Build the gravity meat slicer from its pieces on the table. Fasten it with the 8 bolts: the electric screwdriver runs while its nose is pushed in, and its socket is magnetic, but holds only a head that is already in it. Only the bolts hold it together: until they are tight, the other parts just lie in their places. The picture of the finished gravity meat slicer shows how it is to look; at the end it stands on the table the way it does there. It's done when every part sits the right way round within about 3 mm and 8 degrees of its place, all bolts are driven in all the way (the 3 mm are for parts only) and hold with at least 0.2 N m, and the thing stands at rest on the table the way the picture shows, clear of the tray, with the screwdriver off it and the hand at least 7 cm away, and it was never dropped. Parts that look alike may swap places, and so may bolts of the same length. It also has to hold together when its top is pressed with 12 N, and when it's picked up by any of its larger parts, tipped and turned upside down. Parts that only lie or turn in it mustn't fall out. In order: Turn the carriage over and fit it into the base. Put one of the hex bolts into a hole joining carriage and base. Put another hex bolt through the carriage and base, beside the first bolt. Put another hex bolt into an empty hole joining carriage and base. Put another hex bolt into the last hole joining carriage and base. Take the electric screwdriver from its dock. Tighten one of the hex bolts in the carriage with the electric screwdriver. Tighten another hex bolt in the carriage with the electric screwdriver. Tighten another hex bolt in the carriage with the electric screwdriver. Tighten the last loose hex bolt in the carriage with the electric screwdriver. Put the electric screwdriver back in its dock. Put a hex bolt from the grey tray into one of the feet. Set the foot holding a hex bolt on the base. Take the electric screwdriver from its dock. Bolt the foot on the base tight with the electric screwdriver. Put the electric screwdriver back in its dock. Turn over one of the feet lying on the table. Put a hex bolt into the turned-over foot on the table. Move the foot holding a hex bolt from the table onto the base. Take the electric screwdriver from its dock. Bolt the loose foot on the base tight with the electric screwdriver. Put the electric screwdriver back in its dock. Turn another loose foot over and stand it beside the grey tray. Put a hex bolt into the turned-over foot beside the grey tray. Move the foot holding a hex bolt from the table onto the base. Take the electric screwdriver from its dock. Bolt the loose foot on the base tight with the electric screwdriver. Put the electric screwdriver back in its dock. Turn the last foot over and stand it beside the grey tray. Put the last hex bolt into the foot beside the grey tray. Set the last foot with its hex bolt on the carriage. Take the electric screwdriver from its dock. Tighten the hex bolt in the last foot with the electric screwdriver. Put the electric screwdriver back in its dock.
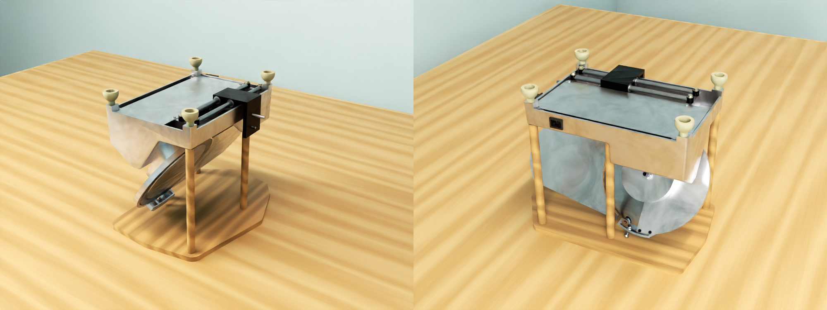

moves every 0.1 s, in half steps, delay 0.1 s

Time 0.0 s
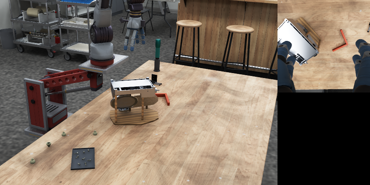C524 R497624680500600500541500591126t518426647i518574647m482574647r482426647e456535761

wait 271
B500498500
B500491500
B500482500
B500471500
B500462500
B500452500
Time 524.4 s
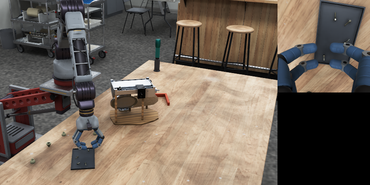C524 R450703552505599485404500471022t518481631i518519630m482519630r482481631e427571622

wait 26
Rt500504500i500498500m500498500r500503500
R500504500t500507500i500495500m500495500r500505500
R500510500r500505500
R500520498500502500500i500495500m500495500r500505500
R500524498t500500499i500497499m500497499r500504499
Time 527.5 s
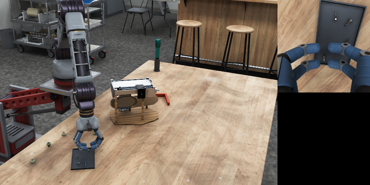C524 R450704552505599485404500471012t518487631i518515631m482515630r482485631e427571622

R500526500t500504497i500492496m500492496r500509496
R500520500t500507495i500488493m500488493r500512493
R500516500i500491495m500491495r500509494
R500510500t500497502i500504503m500504503r500495503
R500508500i500507505
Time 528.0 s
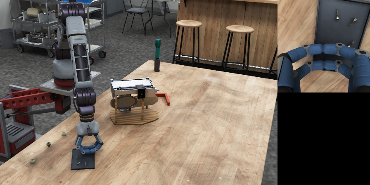C524 R450709552505599485404500472000t518492627i518506626m482507627r482494627e428575619

R500504500m500506504
Rm500503502
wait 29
Rt500504500i500497500m500497500r500503500
Rt500505500i500495500m500495500r500505500
Rt500505500
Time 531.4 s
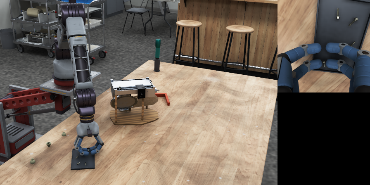C524 R450710552505599485404500472004t518491630i518510631m482510631r482490631e428575619

Rt500504500i500495500m500495500r500505500
Rt500503501i500496500m500499500r500501500
R500502500t500500499i500498498m500497498r500503498
Rt500501498i500495496m500494496r500506496
Rt500504496i500492494m500490494r500510494
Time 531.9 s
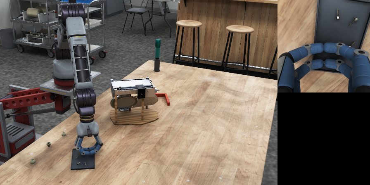C524 R450710552505599485404500472000t518493631i518507631m482509631r482491631e428575619

Rt500505496i500491494m500489493r500511493
Ri500492495
Rt500504497
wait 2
R500500500
R500494500
R500488500
R500478500
R500472498
R500472498
